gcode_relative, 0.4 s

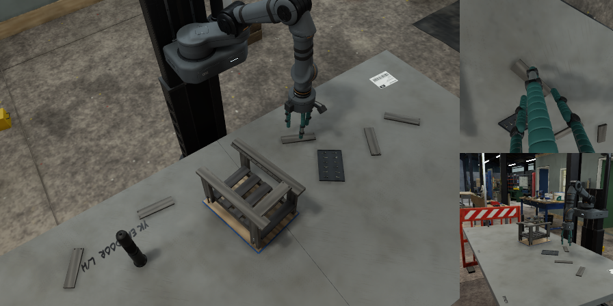R 427 229 61, 0 0 -100, -89 45 0, 72. Base. Camera 1178 -454 1242, -54 26 -80, 53 85 -8

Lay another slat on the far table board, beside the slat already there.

G91 G1 X1.1 Y-0.9 Z-12.1 A0.0 B0.0 C0.3 S72.3
